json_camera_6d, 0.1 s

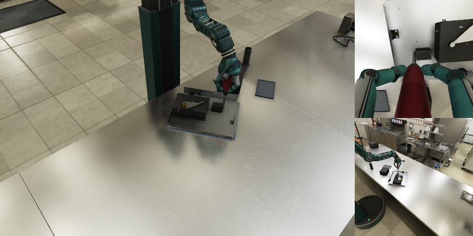R 222 -138 1251, 0 73 69, -66 -52 55, 28, tips 0 -22 151, 20 11 151, -19 11 151. Base. Camera 932, 0 -72 -69
{"arm": {"position": [0.222, -0.138, 1.251], "rotation": [-0.753, 0.453, -0.477, -0.658, -0.517, 0.547], "gripper": 0.028, "thumb": [0.000, -0.022, 0.151], "index": [0.020, 0.011, 0.151], "middle": [-0.019, 0.011, 0.151]}, "base": [0.000, 0.000, 0.000]}

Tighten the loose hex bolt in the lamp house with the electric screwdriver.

{"arm": {"position": [0.221, -0.137, 1.252], "rotation": [-0.753, 0.452, -0.478, -0.658, -0.517, 0.548], "gripper": 0.014, "thumb": [-0.001, 0.004, 0.136], "index": [0.001, -0.011, 0.137], "middle": [0.007, -0.015, 0.129]}, "base": [0.000, 0.000, 0.000]}
